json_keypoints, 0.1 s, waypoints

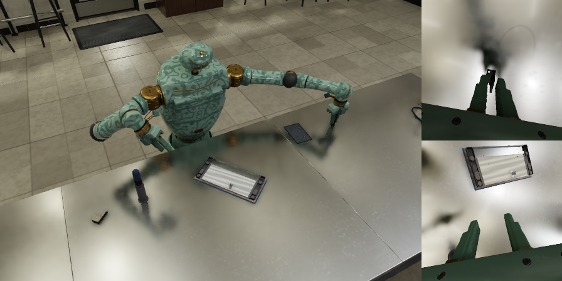R 510 -291 254, 25 49 -84, 72 48 50, 40. L 489 709 31, 0 0 -100, 0 100 0, 14. Base. Camera 1471 -488 1192, -67 29 -68, 41 91 -2
{"right": {"points": [479.7, -349.5, 353.8, 487.8, -305.3, 238.5, 531.3, -276.2, 268.6]}, "left": {"points": [488.8, 709.4, 150.5, 489.2, 726.3, 30.5, 489.1, 692.7, 30.5]}, "base": [0.0, 0.0, 0.000]}

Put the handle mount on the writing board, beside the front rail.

{"right": {"points": [478.9, -349.3, 353.7, 487.1, -305.1, 238.5, 530.6, -276.0, 268.5]}, "left": {"points": [488.9, 709.2, 150.5, 489.1, 719.5, 30.5, 489.2, 699.5, 30.5]}, "base": [0.0, 0.3, 0.000]}
